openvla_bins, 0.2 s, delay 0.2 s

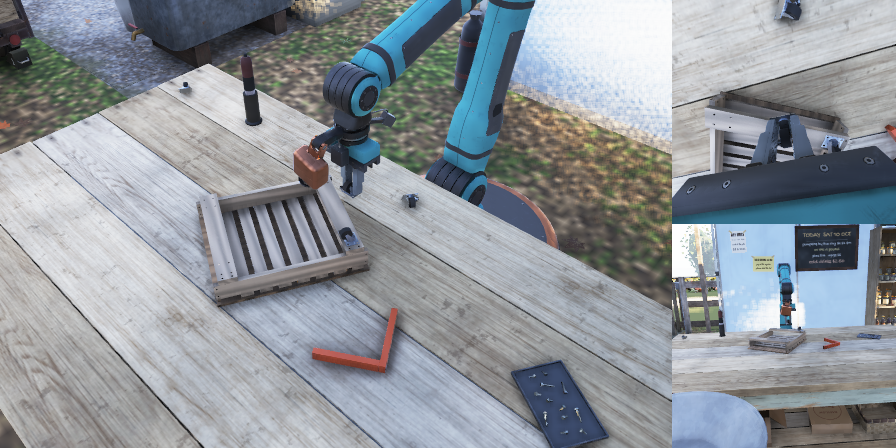R 34 -81 1226, 3 74 67, 70 47 -54, 19. Base. Camera 889, -1 -73 -68

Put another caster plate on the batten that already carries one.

115 119 133 129 148 147 25 128 128 128
